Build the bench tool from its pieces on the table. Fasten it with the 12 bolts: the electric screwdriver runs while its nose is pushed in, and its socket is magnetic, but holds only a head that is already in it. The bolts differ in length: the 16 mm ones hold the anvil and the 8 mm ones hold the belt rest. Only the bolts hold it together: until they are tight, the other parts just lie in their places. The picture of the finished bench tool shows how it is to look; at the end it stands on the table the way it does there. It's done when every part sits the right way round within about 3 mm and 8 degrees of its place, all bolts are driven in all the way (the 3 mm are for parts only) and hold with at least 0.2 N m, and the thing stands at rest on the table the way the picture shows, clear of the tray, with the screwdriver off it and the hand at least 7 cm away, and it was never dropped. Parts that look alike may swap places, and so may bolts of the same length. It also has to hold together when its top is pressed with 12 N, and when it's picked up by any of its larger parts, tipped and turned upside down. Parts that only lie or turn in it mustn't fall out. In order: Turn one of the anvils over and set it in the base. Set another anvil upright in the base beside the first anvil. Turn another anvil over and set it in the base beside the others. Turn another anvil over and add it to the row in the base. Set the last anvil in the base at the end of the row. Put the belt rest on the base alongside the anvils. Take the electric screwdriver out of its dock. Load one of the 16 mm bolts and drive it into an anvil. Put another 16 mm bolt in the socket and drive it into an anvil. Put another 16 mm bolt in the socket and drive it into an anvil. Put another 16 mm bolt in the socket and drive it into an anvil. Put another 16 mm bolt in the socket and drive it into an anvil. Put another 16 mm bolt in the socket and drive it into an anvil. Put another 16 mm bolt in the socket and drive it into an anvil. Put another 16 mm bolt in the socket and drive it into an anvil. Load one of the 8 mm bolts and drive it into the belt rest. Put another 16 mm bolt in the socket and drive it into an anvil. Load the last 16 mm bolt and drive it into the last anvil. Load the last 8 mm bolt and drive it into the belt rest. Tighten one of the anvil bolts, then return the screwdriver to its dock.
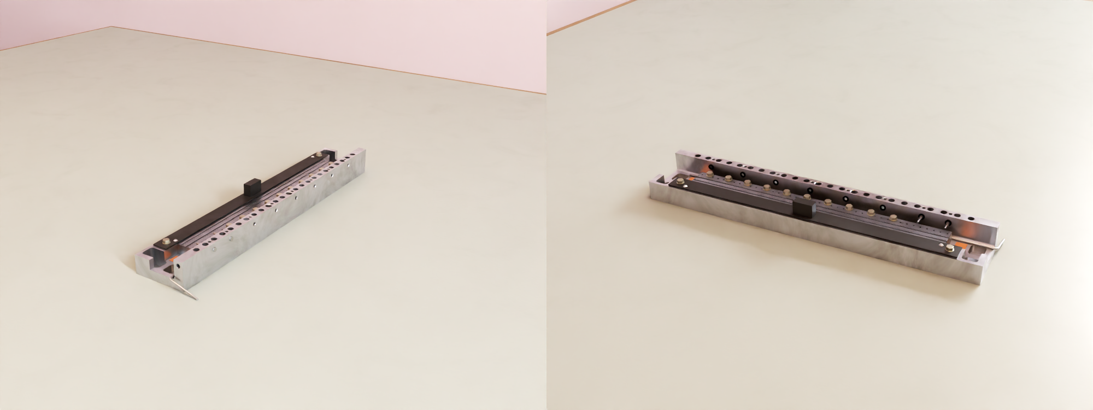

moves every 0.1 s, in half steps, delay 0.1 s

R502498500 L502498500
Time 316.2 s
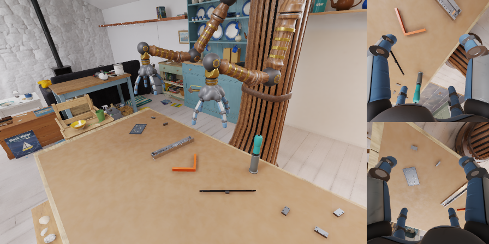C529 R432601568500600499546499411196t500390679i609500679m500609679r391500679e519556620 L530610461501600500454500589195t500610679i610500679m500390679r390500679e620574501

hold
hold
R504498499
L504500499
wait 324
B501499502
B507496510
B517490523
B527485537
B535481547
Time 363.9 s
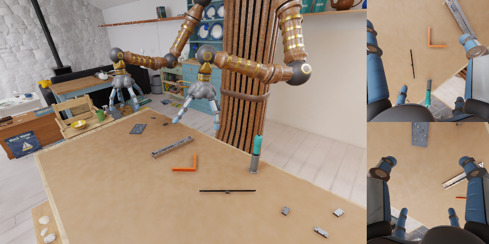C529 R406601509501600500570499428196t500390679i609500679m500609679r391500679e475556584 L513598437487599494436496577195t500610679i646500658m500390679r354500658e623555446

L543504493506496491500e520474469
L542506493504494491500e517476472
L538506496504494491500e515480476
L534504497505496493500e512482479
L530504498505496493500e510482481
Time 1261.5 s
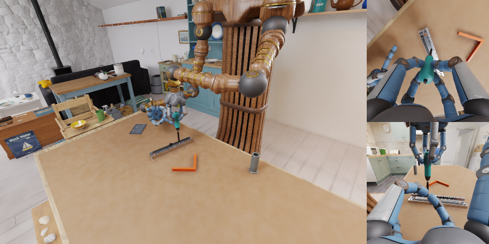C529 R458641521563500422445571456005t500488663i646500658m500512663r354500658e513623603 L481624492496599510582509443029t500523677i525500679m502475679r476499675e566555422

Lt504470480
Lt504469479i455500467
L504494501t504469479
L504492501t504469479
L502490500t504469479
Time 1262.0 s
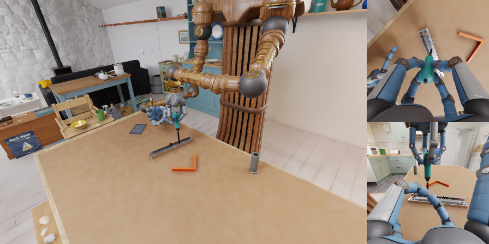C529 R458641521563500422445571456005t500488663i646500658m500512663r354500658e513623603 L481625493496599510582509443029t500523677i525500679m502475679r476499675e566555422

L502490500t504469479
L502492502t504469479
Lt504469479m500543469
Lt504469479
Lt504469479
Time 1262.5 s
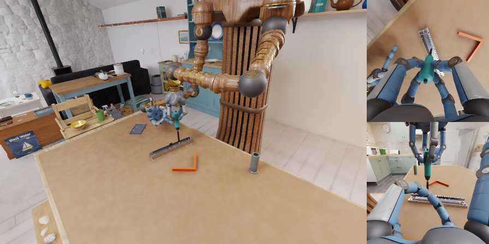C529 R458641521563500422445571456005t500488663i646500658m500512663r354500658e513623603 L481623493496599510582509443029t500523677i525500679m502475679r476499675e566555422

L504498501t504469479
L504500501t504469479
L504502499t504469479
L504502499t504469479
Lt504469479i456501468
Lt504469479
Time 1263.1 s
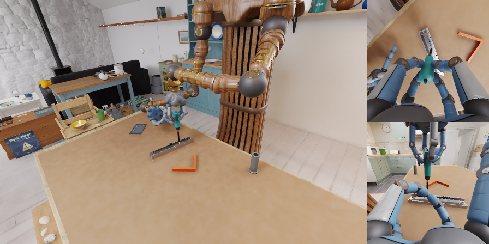C529 R458641521563500422445571456005t500488663i646500658m500512663r354500658e513623603 L481624493496599510582509443029t500523677i525500679m502475679r476499675e566555422

Lt504469479
Lt504470479
Lt504470479
Lt504469479
Lt504470480
Lt504470480
Lt504470480
Lt504470480
Lt504470480
Lt504470480r535503476
Lt504470480i456500468
Lt504470480
Lt504470480
Lt504470480
Lt504470480
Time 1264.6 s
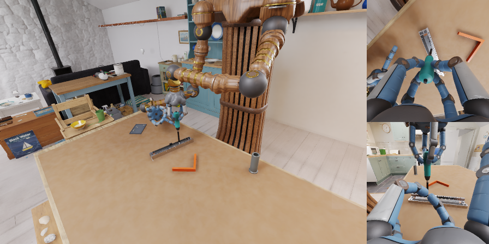C529 R458641521563500422445571456005t500488663i646500658m500512663r354500658e513623603 L481624493496599510582509443029t500523677i525500679m502475679r476499675e566555422

Lt504470480
Lt504470480
Lt504470480
Lt504470480
Lt504470480
Lt504470480
Lt504470480
Lt504470480
Lt504470480
Lt504470480
Lt504470480
Lt504470480
Lt504470480
Lt504470480
Lt504470480
Lt504470480
Lt504470480
Lt504470480
Lt504470480
Lt504470480
Lt504470480
Lt504470480
L504500501t504470480
L504496501t504470480
L502494500t504470480
Lt504469479i455501467r535502476
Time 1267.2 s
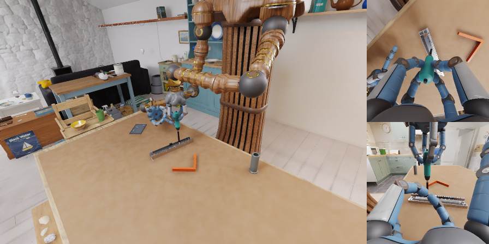C529 R458641521563500422445571456005t500488663i646500658m500512663r354500658e513623603 L481624493496599510582509443029t500523677i525500679m502475679r476499675e566555422

L502494500t504469479
L502494500t504470480
Lt504470480i456501468
L502498500t504470480
L504500499t504470480
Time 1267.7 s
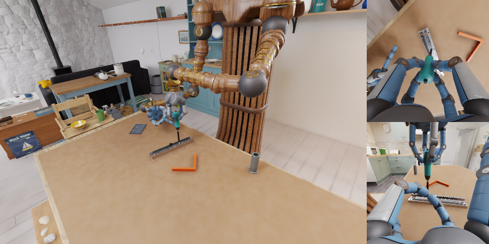C529 R458641521563500422445571456005t500488663i646500658m500512663r354500658e513623603 L481623493496599510582509443029t500523677i525500679m502475679r476499675e566555422

L504502499t504470480
L504502499t504470480
L504502499t504470480
Lt504470480
Lt504470480
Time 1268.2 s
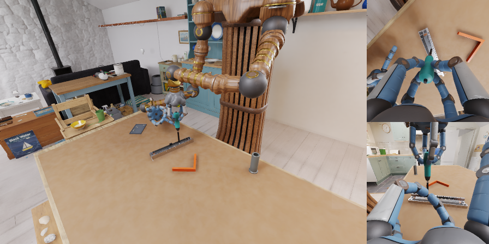C529 R458641521563500422445571456005t500488663i646500658m500512663r354500658e513623603 L481624492496599510582509443029t500523677i525500679m502475679r476499675e566556422

Lt504469480
Lt504469480
Lt504470480
Lt504469479
Rt500495504i498500502m500505504r502500502 Lt504469479
Rt500472516i489500508m500528516r511500508 Lt504469479
Rt500443521i476500516m500564521r524500516 Lt504469479
Rt500422512i469500518m500577513r531500518 Lt504469479
Rt500436501i475500513m500569500r525500513 Lt504469479
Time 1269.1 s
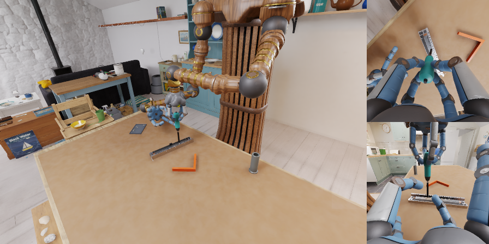C529 R458641521563500422445571456061t500459680i635500666m500540679r366500666e513623603 L481624492496599510582509443029t500523677i525500679m502475679r476499675e566556422

Rt500459494m499542494 Lt504469479
Rr506500502 Lt504469479
Lt504469479
Rm500502499 Lt504469479i456500467
Lt504469479
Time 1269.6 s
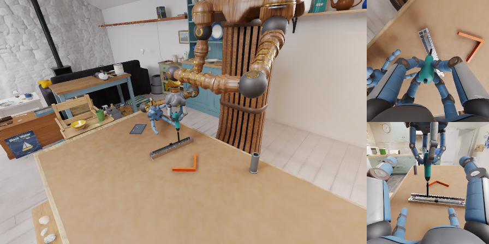C529 R458641521563500422445571456196t500391679i610500679m500609679r391500679e513623603 L481624492496599510582509443029t500523677i525500679m502475679r476499675e566556422

Lt504469479
Lt504469479
Lt504469479
Lt504469479
Lt504469479
Lt504469479
R504496499t500504500i497500500m500497500r502500500 Lt504469479
R505496497t500502501i498500501m500498501r502500501 Lt504469479
R507498494i498500501m500498501r502500501 Lt504469479i456500468
R510498492t500501500m500498500r502500500 Lt504469479
R514498489t500501500i498500500m500498500r502500500 Lt504469479
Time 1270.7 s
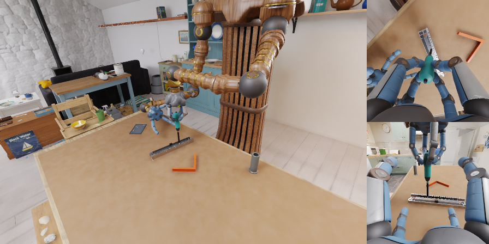C529 R458641520563500422445571456196t500392680i608500680m500608679r392500679e513623602 L481624492496599510582509443029t500523677i525500679m502475679r476499675e566556422

R517498484 Lt504469479
R517498482 Lt504469479
R517498484 Lt504469479
R517498484 Lt504469479
R517498484 Lt504469479
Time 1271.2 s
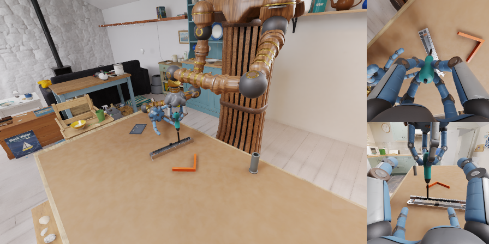C529 R462641516563500422445571456194t500393680i606500680m500606680r394500679e516623600 L481624492496599510582509443029t500523677i525500679m502475679r476499675e566556422

R517498482 Lt504469479
R517498482 Lt504469479
R517498484 Lt504469479
R517498484 Lt504469479
R517498484 Lt504469479
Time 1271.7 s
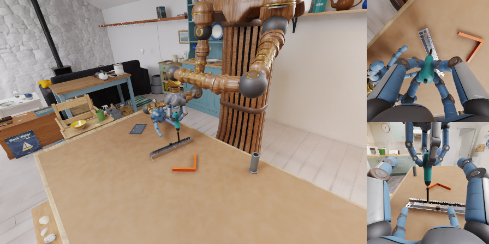C529 R465641512563500422445571456194t500393680i606500680m500606680r394500679e520624598 L481624492496599510582509443029t500523677i525500679m502475679r476499675e566556422

R517498484 Lt504469479
R517498484 Lt504469479
R517500484 Lt504469479
R517500484 Lt504469479
R517500484 Lt504469479
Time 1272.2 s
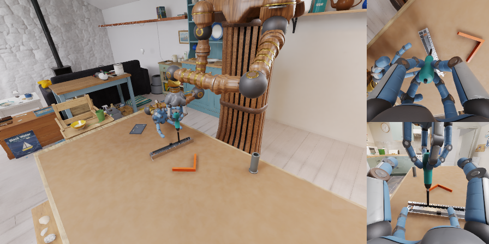C529 R469641507563500422445571456194t500393680i606500680m500606680r394500679e523624596 L481624492496599510582509443029t500523677i525500679m502475679r476499675e566556422

R517498482 Lt504469479
R518498480 Lt504469479
R522498477 Lt504469479
R525498472 Lt504469479r536503475
R528498469 Lt504469479
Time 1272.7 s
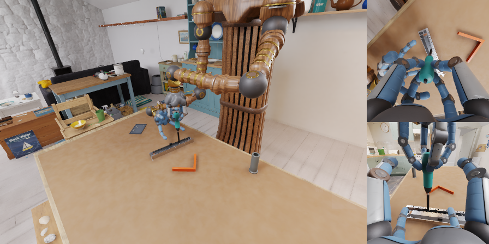C529 R474641502563500422445571455194t500393680i606500680m500606680r394500679e526625593 L481624492496599510582509443029t500523677i525500679m502475679r476499675e566556422

R528498468 Lt504469479
R523498473 Lt504469479
R517498482 Lt504469479
R512498491 Lt504469479
R507498496 Lt504469479
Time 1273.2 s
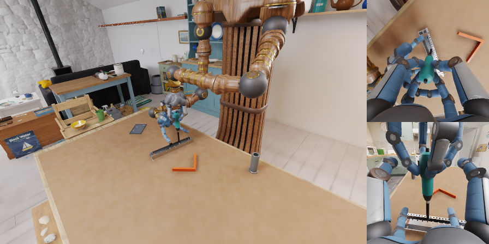C529 R480641494563500422445571456194t500393680i606500680m500606680r394500679e530625591 L481624492496599510582509443029t500523677i525500679m502475679r476499675e566556422

Lt504469479
Lt504469479
Lt504469479
Lt504469479
Rt500506501i492500502m500492502r508500502 Lt504469479
Rt500518503i473500505m500473505r527500505 Lt504469479
Rt500532504i452500504m500452504r548500504 Lt504469479
Rt500536501i446500498m500446498r554500498 Lt504469479
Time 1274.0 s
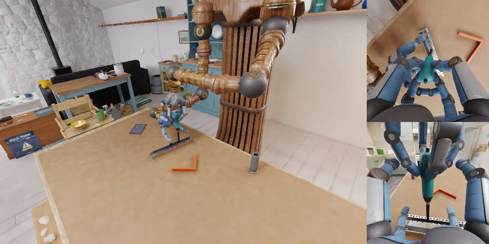C529 R480641493563500422445571456177t500401681i596500682m500596682r404500682e530625591 L481624492496599510582509443029t500523677i525500679m502475679r476499675e566556422

Rt500529498i459500494m500459494r541500494 Lt504469479
Rt500530492i457500478m500457478r544500478 Lt504469479
Rt500535486i468500481m500468481r532500481 Lt504469479
Rt500533486i475500485m500475485r525500485 Lt504469479
Rt500530488i476499489m500479491r524501489 Lt504469479i457500470
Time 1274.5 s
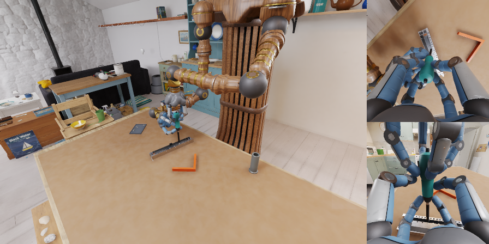C529 R480641493563500422445571456052t500456675i529501670m500526668r472499669e530625591 L481624493496599510582509443029t500523677i525500679m502475679r477499675e566556422

Rt500518494i476499489m500479491 Lt504469479i457500469
Rt500516495i475498488m499477489r524502488 Lt504469479i456501467
Rt500515493i474497485m499476486r524501486 L502498502t504469479i455501467
Lt504470479i456500468
Rr525502485 Lt504470480i457500469m499543470
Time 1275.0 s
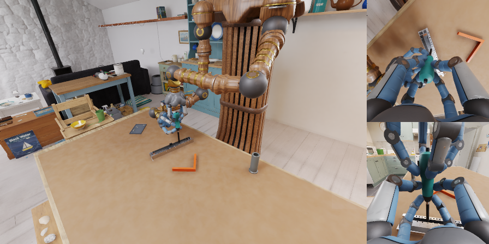C529 R480641494563500422445571456037t500469673i527502672m501525671r474499672e530625591 L481624492496599510582509443029t500524677i525500679m502475679r476499675e566556422

Ri474498484 Lt504470480
Lt504469479i456500468
Lt504469479i455500467
Rr525503485 Lt504470479r536502475
Lt504470479i456500468
Rm498476484 Lt504470480i457500469
